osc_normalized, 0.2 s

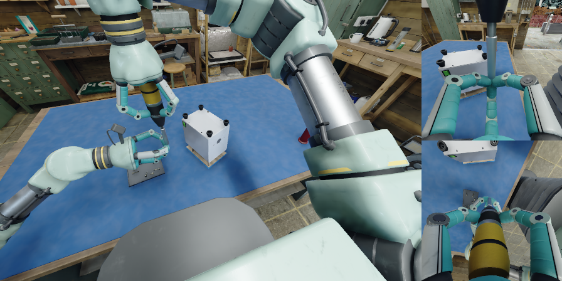R 418 9 353, -1 -2 -100, -98 17 1, 31, tips 0 -29 134, 21 9 133, -16 8 131. L 424 4 224, 9 -98 -19, -85 -17 49, 0, tips 0 8 133, 8 -5 133, -6 -4 133. Base. Head -19 47. Camera 102 -24 567, 65 -22 -73, -32 -95 0

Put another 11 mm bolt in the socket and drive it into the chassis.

[0.000, 0.000, 0.000, 0.000, 0.000, 0.000, 0.77, 0.000, 0.000, 0.000, 0.000, 0.000, 0.000, 0.000, 0.000, 0.000, 0.000, 0.000, 0.000, 0.000, 0.000, 0.000, 0.91, 0.000, 0.029, 0.004, 0.021, -0.016, 0.004, -0.023, -0.018, 0.005, 0.000, 0.000, 0.000, 0.000, 0.000]
